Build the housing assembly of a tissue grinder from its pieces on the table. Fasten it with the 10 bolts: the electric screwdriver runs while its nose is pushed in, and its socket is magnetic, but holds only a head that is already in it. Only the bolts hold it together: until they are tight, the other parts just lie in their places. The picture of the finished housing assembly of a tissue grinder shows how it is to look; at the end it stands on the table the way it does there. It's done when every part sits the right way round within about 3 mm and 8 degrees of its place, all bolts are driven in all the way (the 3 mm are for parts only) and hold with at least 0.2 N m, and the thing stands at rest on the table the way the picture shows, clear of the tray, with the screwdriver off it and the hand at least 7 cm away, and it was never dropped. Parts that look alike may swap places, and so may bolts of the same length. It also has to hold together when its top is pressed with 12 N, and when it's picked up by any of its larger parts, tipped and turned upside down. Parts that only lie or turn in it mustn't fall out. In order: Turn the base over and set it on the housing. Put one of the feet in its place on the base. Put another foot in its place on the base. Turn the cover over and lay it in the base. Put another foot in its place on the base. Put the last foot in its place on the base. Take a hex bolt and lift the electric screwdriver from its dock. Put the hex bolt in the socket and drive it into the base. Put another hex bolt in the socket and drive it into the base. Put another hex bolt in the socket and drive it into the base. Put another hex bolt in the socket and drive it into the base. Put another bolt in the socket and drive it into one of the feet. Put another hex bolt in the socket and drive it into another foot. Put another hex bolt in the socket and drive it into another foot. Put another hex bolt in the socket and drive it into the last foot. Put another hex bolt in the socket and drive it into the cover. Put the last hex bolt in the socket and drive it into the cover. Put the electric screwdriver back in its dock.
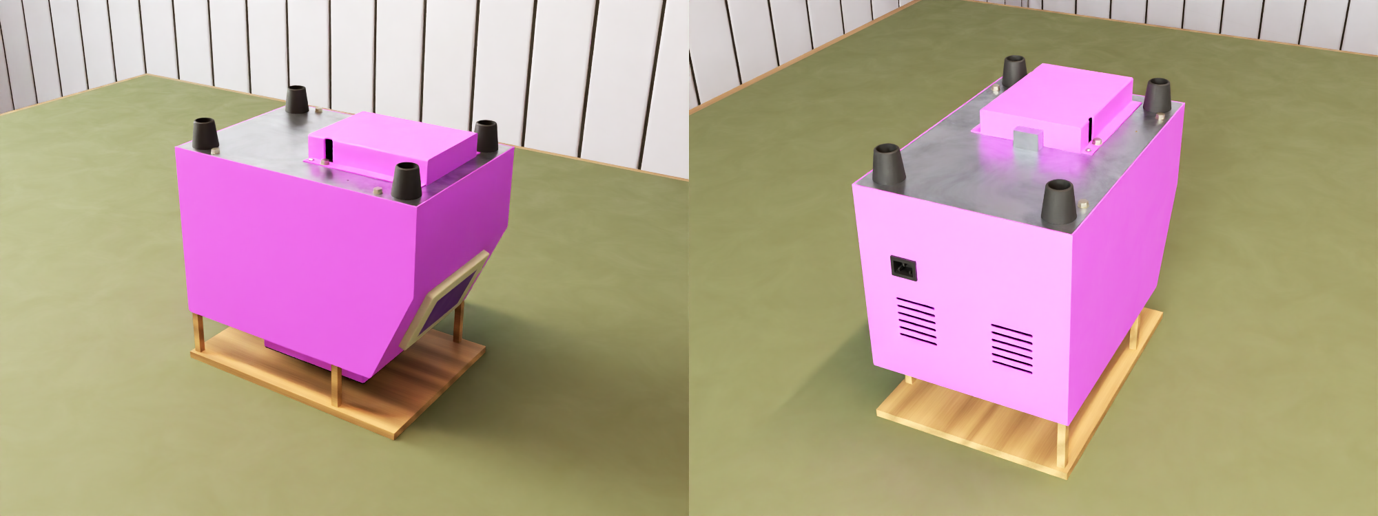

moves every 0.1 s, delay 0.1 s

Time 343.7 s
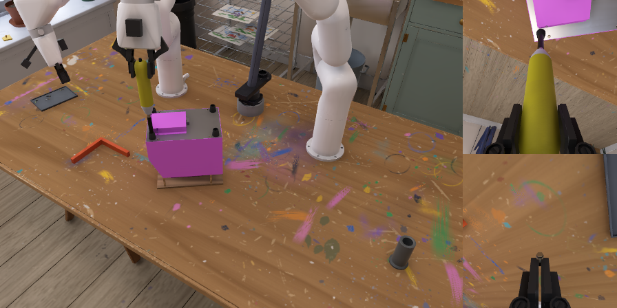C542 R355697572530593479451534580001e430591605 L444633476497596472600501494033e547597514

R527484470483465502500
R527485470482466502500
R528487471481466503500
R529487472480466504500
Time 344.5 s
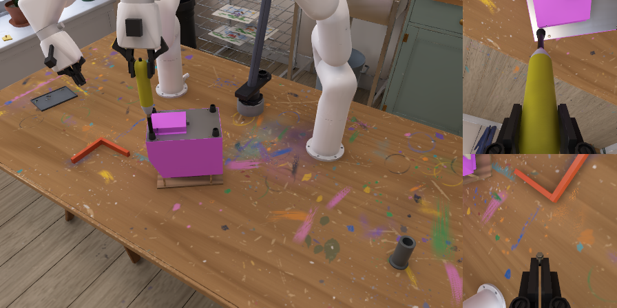C542 R378685548546583468411543483001e441590603 L444633476497596472600501494033e547597514

R531488471477470506500
R531487473477472506500
R533485472477473506500
R532485473480476505500
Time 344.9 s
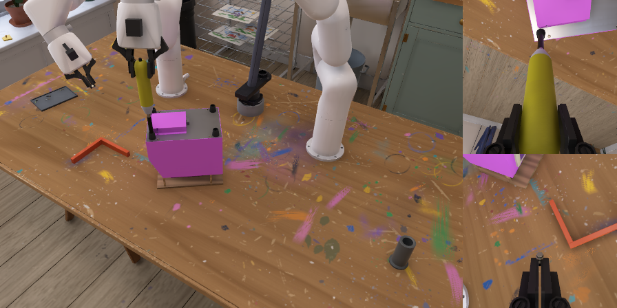C542 R389680537553577464423525441001e444590603 L444633476497596472600501494033e547597514

R527488476483482505500
R521491480488487503500
R514494487493493501500
R508495491496496501500
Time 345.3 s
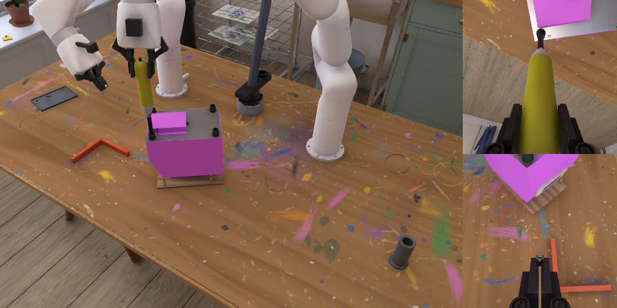C542 R400675527558572462442503419001e448591604 L444633476497596472600501494033e547597514

R504498496
hold
hold
hold
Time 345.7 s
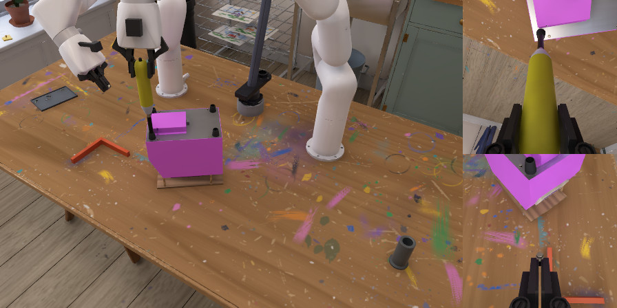C542 R403674525559571461445500417001e449591604 L444633476497596472600501494033e547597514

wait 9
L500499500
L501500500
L501501500
L500502500
L500503500
L500503500
